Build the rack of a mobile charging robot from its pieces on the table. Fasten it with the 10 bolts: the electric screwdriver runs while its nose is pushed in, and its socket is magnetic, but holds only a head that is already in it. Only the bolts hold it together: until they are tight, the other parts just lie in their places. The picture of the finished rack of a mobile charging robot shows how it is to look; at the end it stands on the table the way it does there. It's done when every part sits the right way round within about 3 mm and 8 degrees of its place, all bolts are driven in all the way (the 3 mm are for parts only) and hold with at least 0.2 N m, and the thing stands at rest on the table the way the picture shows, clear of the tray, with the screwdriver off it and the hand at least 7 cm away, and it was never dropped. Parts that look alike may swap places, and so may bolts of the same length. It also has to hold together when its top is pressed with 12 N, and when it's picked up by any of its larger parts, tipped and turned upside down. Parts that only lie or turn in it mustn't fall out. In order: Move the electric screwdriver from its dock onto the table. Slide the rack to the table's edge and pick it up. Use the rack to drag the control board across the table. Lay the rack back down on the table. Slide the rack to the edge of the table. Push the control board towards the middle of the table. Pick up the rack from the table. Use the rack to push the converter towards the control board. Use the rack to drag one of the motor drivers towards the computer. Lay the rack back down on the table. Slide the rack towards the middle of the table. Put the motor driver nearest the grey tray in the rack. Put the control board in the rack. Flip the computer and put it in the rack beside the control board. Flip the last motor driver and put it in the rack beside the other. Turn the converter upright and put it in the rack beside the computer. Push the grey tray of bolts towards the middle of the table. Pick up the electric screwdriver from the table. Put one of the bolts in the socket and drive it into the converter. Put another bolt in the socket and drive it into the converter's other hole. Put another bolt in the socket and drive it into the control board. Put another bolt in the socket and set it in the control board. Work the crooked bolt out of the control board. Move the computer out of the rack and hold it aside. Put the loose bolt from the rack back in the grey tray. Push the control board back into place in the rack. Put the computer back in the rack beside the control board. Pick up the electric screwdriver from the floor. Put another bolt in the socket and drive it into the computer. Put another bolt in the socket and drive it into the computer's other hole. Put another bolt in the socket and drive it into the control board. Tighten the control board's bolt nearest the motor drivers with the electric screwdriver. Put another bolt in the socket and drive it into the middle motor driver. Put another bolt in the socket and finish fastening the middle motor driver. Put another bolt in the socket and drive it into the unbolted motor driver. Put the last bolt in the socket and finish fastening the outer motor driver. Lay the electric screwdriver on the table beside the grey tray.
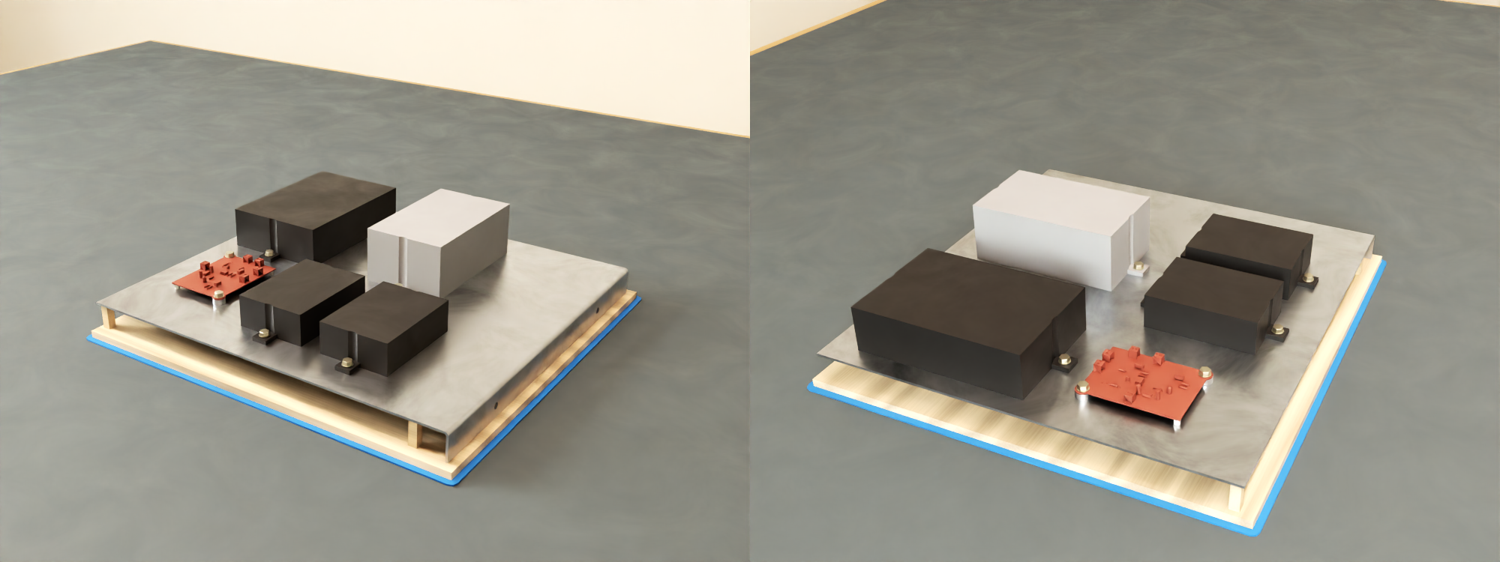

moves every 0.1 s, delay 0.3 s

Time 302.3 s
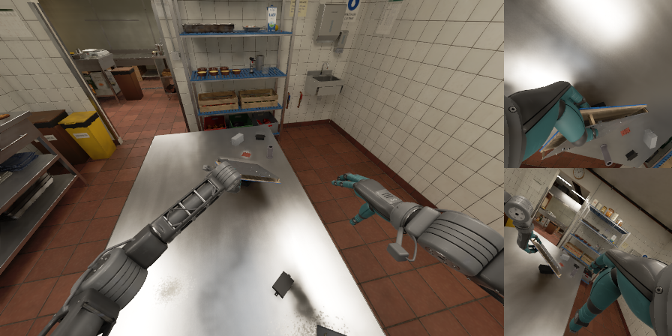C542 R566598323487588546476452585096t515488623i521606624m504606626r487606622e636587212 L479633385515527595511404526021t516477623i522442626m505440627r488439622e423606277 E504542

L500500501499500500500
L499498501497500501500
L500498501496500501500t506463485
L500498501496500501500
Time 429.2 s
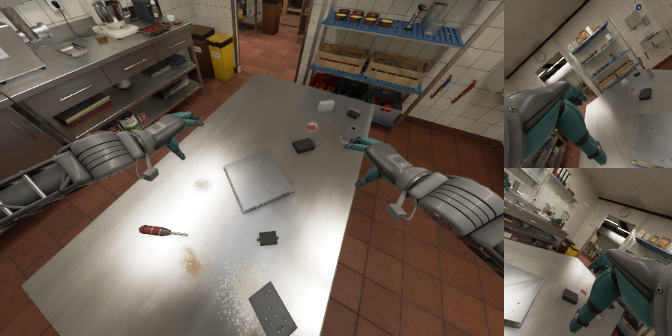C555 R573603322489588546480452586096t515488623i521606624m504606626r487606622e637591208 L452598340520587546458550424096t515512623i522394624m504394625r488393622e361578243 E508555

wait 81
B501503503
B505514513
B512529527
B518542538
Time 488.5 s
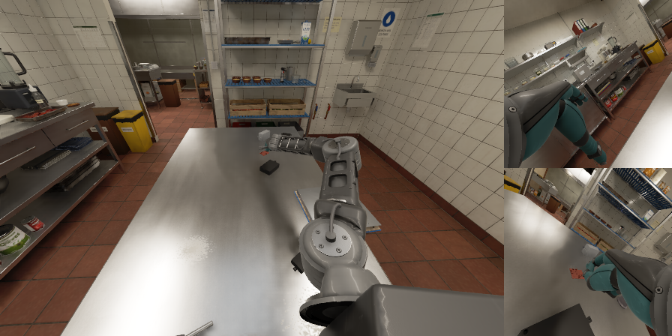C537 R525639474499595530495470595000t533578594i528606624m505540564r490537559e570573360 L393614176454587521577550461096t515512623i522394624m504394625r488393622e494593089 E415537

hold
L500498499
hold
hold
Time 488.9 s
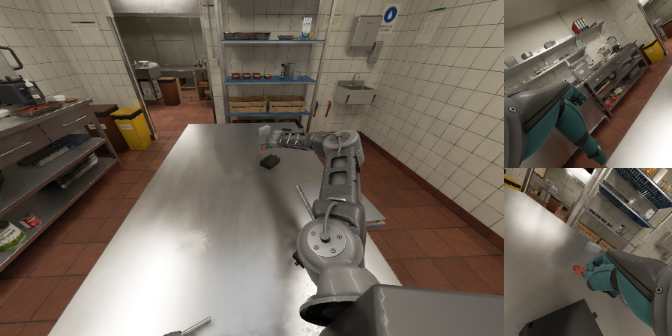C537 R525632475499595531495469595000t533578594i528606624m505540564r490537559e569565361 L393606178455587521577550461096t515512623i522394624m504394625r488393622e493586090 E415537

hold
hold
hold
R498504506501503500500
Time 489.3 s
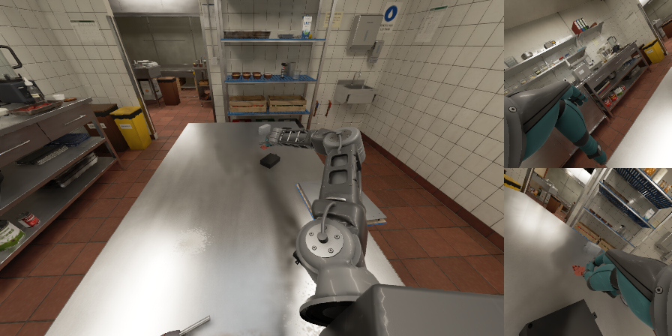C537 R523629477499595531495469595000t533578594i528606624m505540564r490537559e567562363 L391603180455587521577550461096t515512623i522394624m504394625r488393622e491582092 E415537

R496508515501507500500
R492513523500510500500
R491515529500513500500
R491515528500513500500
R492513524501511500500
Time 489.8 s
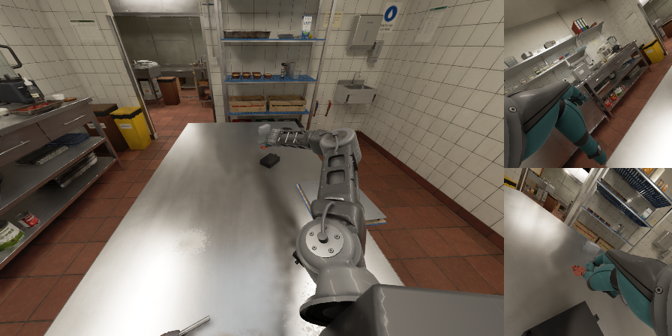C537 R523630480500595531499469595000t533578594i528606624m505540564r490537559e563564365 L391603180455587521577550461096t515512623i522394624m504394625r488393622e490582092 E415537

R495509516501508500500
hold
hold
hold
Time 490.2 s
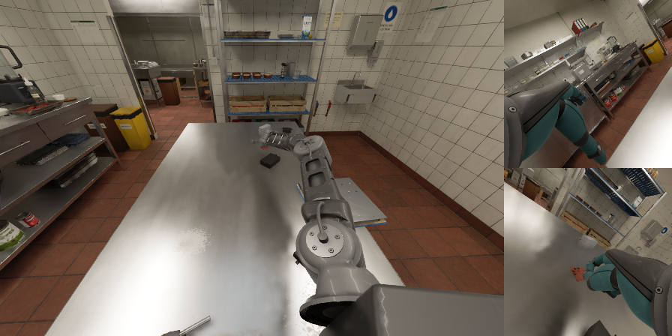C537 R520636491505595530516469594000t533578594i528606624m505540564r490537559e545574371 L390603180455587521577550461096t515512623i522394624m504394625r488393622e491582092 E415537

hold
hold
hold
hold
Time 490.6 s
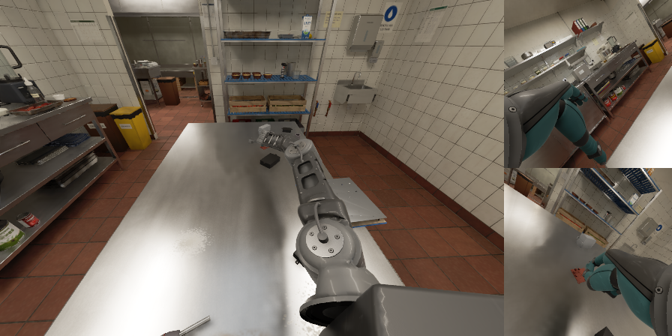C537 R519637492506595531519469593000t533578594i528606624m505540564r490537559e541576371 L391603180455587521577550461096t515512623i522394624m504394625r488393622e491582092 E415537

hold
hold
hold
hold
hold
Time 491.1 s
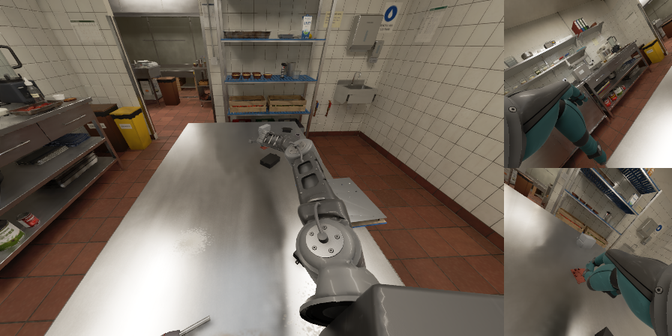C537 R519637492506595531519469593000t533578594i528606624m505540564r490537559e541576371 L390603180455587521577550461096t515512623i522394624m504394625r488393622e491582092 E415537

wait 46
R500506500
R500512500
R500515500
R500514501
R500511501
R500509500
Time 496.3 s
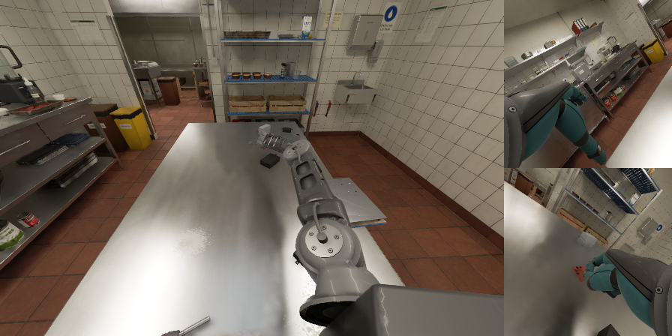C537 R519640492506595531519469593000t533578594i528606624m505540564r490537559e539577371 L390603180455587521577550461096t515512623i522394624m504394625r488393622e491582092 E415537

R501505500
hold
hold
Ri500504497
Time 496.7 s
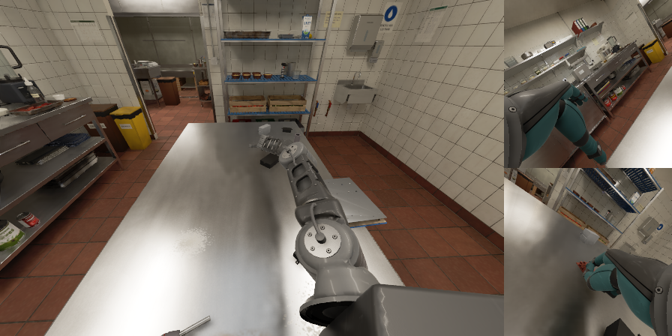C537 R519645493506595531519469593000t533578594i528606624m505540564r490537559e537579371 L391603180455587521577550461096t515512623i522394624m504394625r488393622e491582092 E415537

Ri500505497
Ri500505496
Ri500505496
Ri501503498
R500501500i500501500
hold
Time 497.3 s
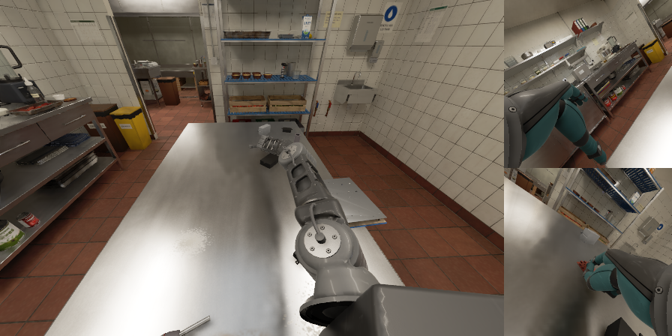C537 R519645493506595531519469593000t533578594i528609623m505540564r490537559e536580371 L391603180455587521577550461096t515512623i522394624m504394625r488393622e491582092 E415537

Ri500498500
R500501500i500499500
hold
hold
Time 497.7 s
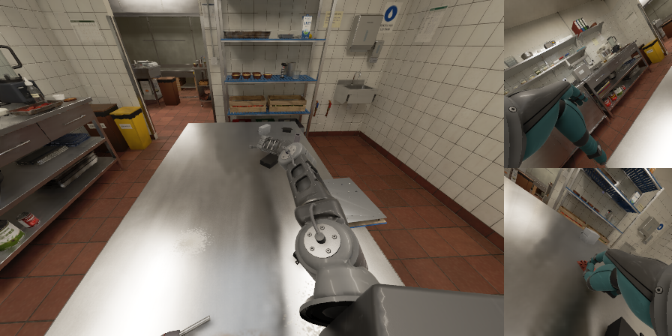C537 R519645493506595531519469593000t533578594i529611621m505540564r490537559e536580371 L390603180455587521577550461096t515512623i522394624m504394625r488393622e491582092 E415537

hold
R500501500
hold
R500501500
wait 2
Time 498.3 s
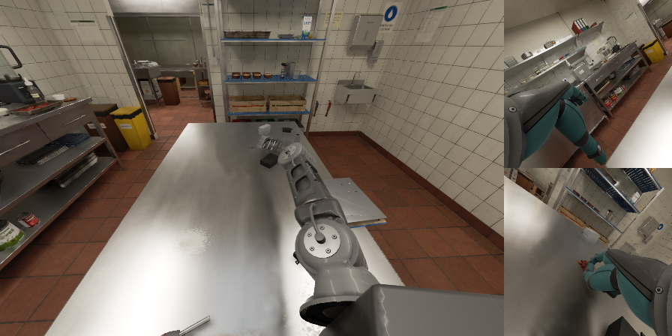C537 R519646493506595531519469593000t533578594i529610621m505540564r490537559e536580371 L391603180455587521577550461096t515512623i522394624m504394625r488393622e491582092 E415537

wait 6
R498501498
R496501496
R495501495
R495501494499500499500
R492501491
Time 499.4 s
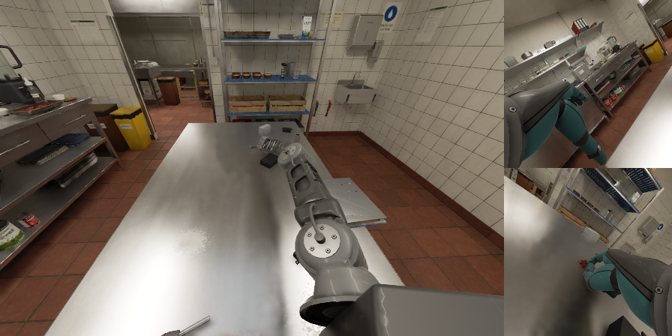C537 R519646492506595531519469593000t533578594i529610621m505540564r490537559e536580371 L390603180455587521577550461096t515512623i522394624m504394625r488393622e491582092 E415537

R489501487
R486501484
R485501482
R484502481
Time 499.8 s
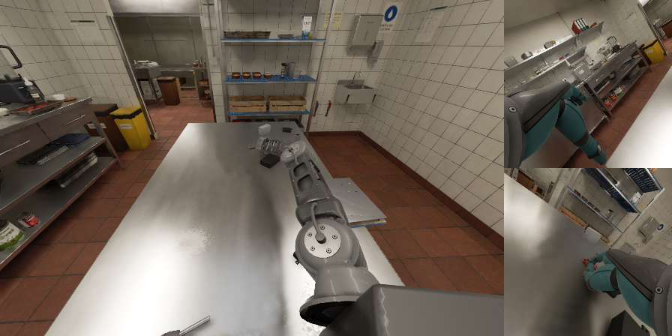C537 R517646490507595530518469593000t533578594i529610621m505540564r490537559e538578371 L390603180455587521577550461096t515512623i522394624m504394625r488393622e491582092 E415537

R484502481
R484501482
R483501482
R483502482i501498501
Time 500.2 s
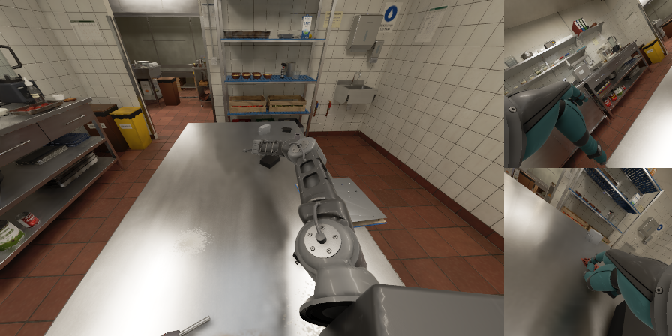C537 R511646483507595530518469593000t533578594i528611621m505540564r490537559e544574371 L390603180455587521577550461096t515512623i522394624m504394625r488393622e491582092 E415537

R484502482
R484501481i501497501
R484501481
R484502481
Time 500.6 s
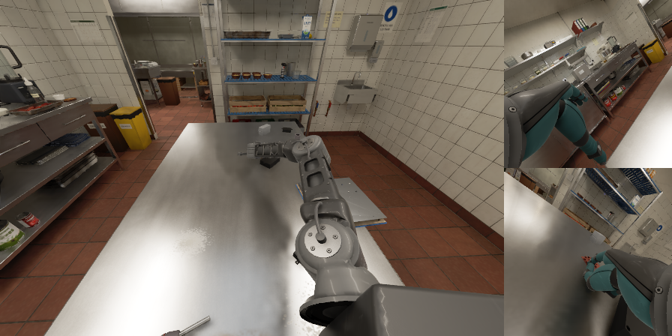C537 R504647475507595531518469593000t533578594i529611621m505540564r490537559e547572370 L390603180455587521577550461096t515512623i522394624m504394625r488393622e491582092 E415537

R484502482
R484501482i500497501
R484501481i499497501
R483502481
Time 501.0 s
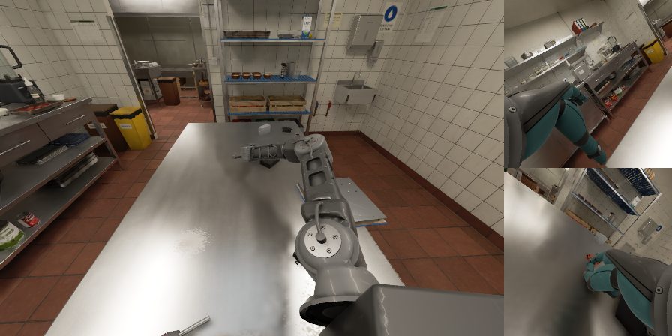C537 R497647468507595531518469593000t533578594i529611621m505540564r490537559e548571370 L391603180455587521577550461096t515512623i522394624m504394625r488393622e490582092 E415537

R483502481i499497501
R483502481i500496501
R484502481
R484502481
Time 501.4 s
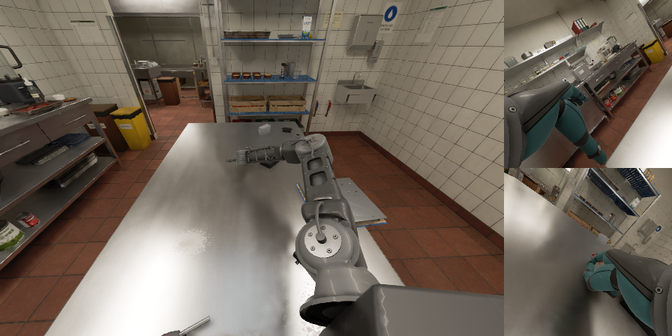C537 R491647461507595531519469593000t533578594i529611621m505540564r490537559e548571370 L391603180455587521577550461096t515512623i522394624m504394625r488393622e490582091 E415537

R483502481
R483502481i501495502
R483502481
R483502480
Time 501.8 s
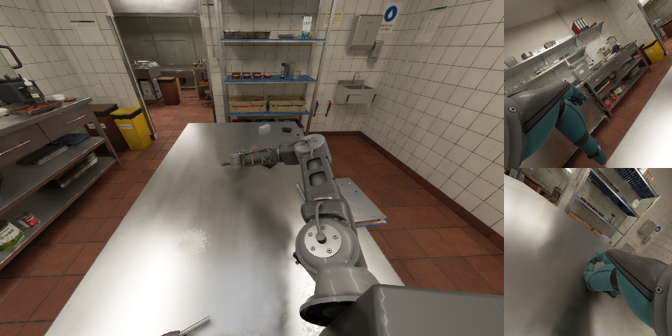C537 R484647453507595531519468593000t533578594i528611621m505540564r490537559e547571370 L391603180455587521577550461096t515512623i522394624m504394625r488393622e490582091 E415537

R483502480
R483502481i500494502
R483503481
R483503481
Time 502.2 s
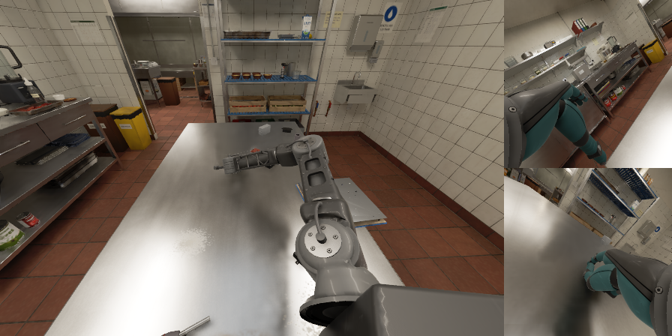C537 R478647446507595531519468593000t533578594i529611621m505540564r490537559e545572370 L391603180455587521577550461096t515512623i522394624m504394625r488393622e490582091 E415537

R483502480
R483502480i501494503
R483503480
R483503480
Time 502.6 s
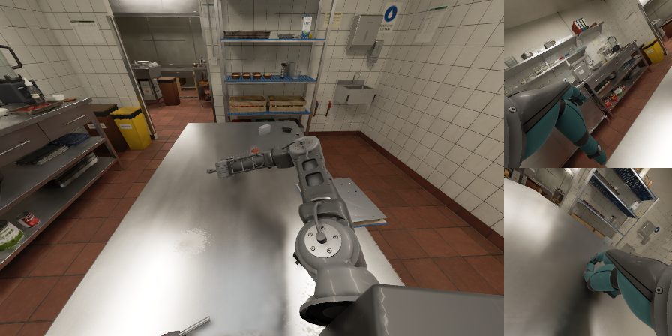C537 R471647438507595531519468593000t533578594i529611621m505540564r490537559e543573371 L391603180455587521577550461096t515512623i522394624m504394625r488393622e490582091 E415537

R484502481i500493502
R486502483
R489503487i500493502
R493503492
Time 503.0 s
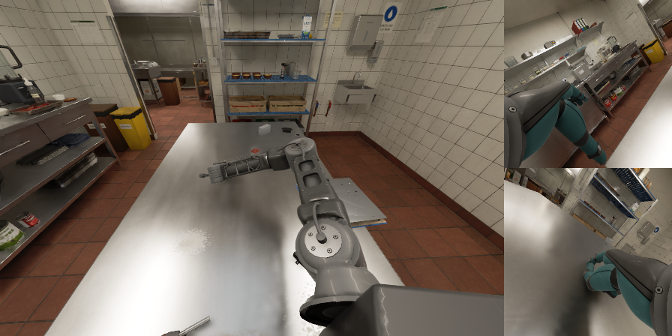C537 R465647431507595531519468593000t533578594i529611621m505540564r490537559e539575371 L391603180455587521577550461096t515512623i522394624m504394625r488393622e490582091 E415537

hold
hold
Ri500493502
Re498494500
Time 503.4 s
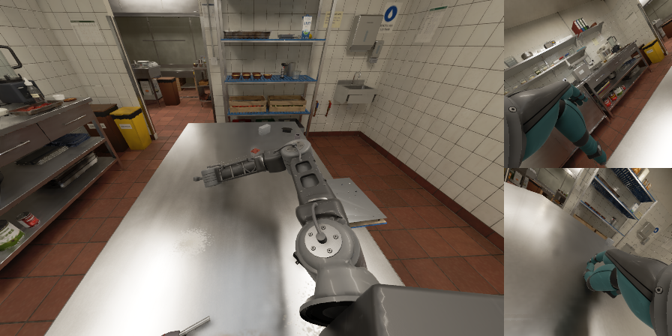C537 R460647426506595531519468593000t533578594i529611621m505540564r490537559e536576371 L391603180455587521577550461096t515512623i522394624m504394625r488393622e490582091 E415537

Le500500500
Re499497500
R500502499
R501498499
R500495499
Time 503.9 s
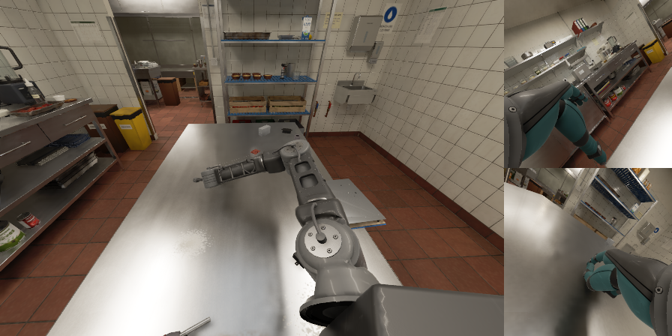C537 R462649423506595531519468593000t533578594i529609621m505540564r490537559e538577369 L393605178454586521577550462096t515512623i522394624m504394625r488393622e493583089 E415537

R500490500
R501486501
R501478501i500504499
R500471501i500506498
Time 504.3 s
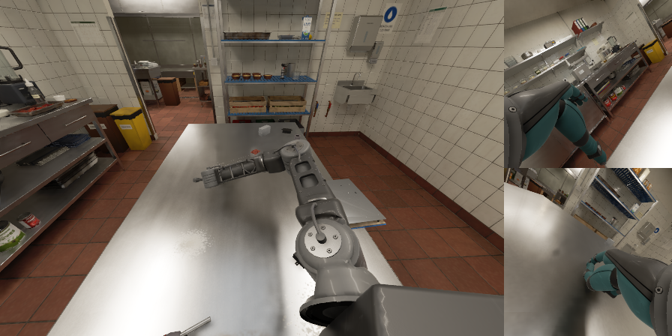C537 R462648423506595531518469593000t533578594i529606622m505540564r490537559e538577369 L393605178455587521577550461096t515512623i522394624m504394625r488393622e493583089 E415537

R499466500
R500467500
R500473500
R500480500
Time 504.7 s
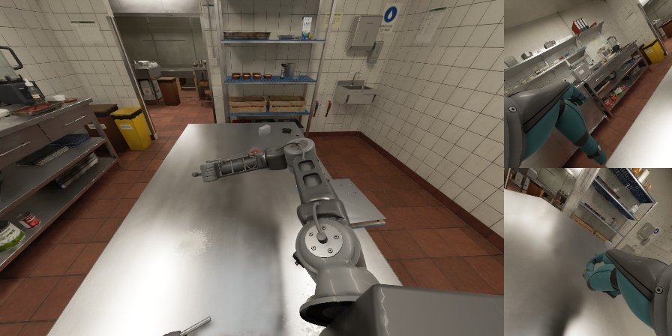C537 R462640423506595530518469593000t533578594i529607622m505540564r490537559e541575369 L393605178454587521577550461096t515512623i522394624m504394625r488393622e493583089 E415537

R500489500
hold
hold
hold
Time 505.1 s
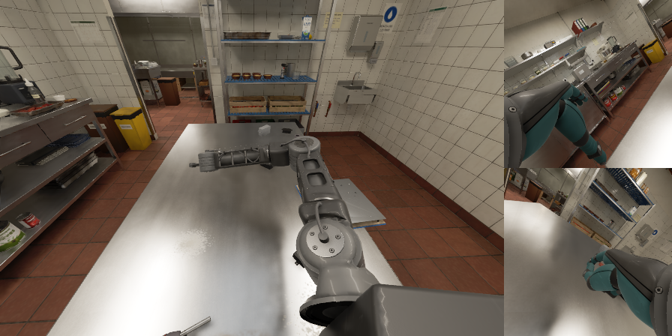C537 R462628423506595530518469593000t533578594i529610621m505540564r490537559e543573369 L393605178454587521577550461096t515512623i522394624m504394625r488393622e493583089 E415537

R500500500
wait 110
R504501506
R510502514
R520502525
R527503534
R531504540
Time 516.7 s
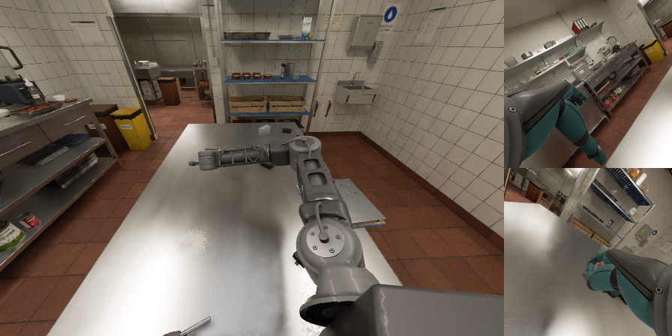C537 R462628424506595530518469593000t533578594i529610621m505540564r490537559e543573369 L393605178454587521577550461096t515512623i522394624m504394625r488393622e493583089 E415537

R532504542
R532504543
R532504543
R532504543e506501499
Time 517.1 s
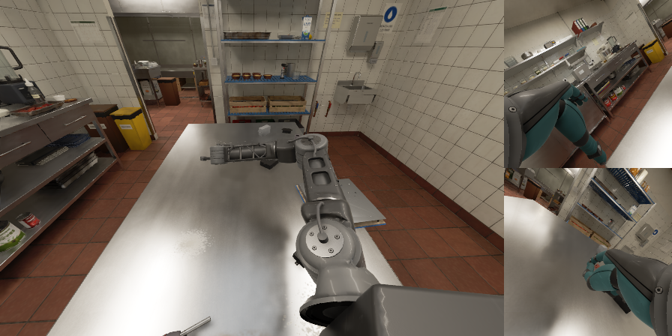C537 R472629437507595530518469593000t533578594i529610621m505540564r490537559e549571368 L393605178455587521577550461096t515512623i522394624m504394625r488393622e493583089 E415537

R533504543500499501500
R531506540
R529510537500500500500
R524514532
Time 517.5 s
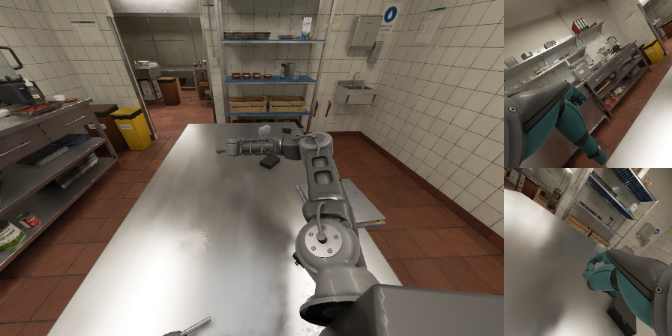C537 R485631455507595530518469593000t533578594i529610621m505540564r490537559e552570368 L393605178454586521577550461096t515512623i522394624m504394625r488393622e493583089 E415537

R520517527
R515518520
R512517515
R508512509
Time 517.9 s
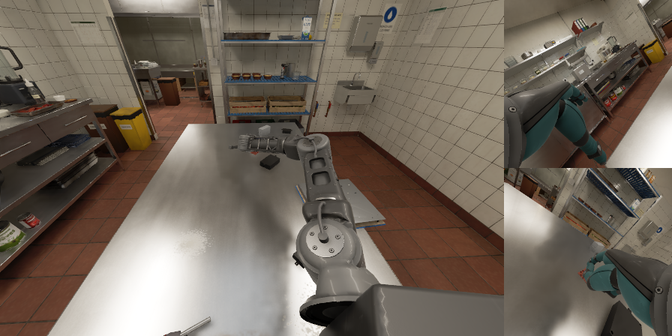C537 R497635470506595529518470594000t533578594i529610621m505540564r490537559e550572368 L393606178455587521577550461096t515512623i522394624m504394625r488393622e493583089 E415537

R503505504
hold
hold
hold
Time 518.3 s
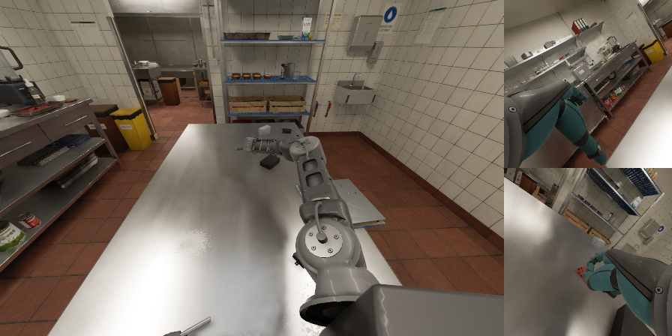C537 R502642477506595529518470594000t533578594i529610621m505540564r490537559e546574369 L393606178454587521577550461096t515512623i522394624m504394625r488393622e493583089 E415537

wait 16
R500501500
R500506500
R500511500
R500513500
R500511500
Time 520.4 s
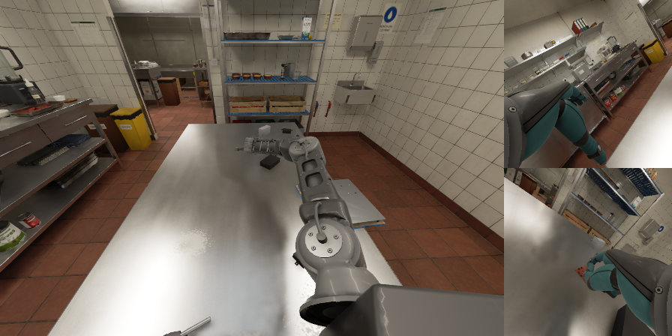C537 R502642477506595529518470594000t533578594i529610621m505540564r490537559e545574369 L393606178454587521577550461096t515512623i522394624m504394625r488393622e493583089 E415537

R500509500
R500507500
hold
hold
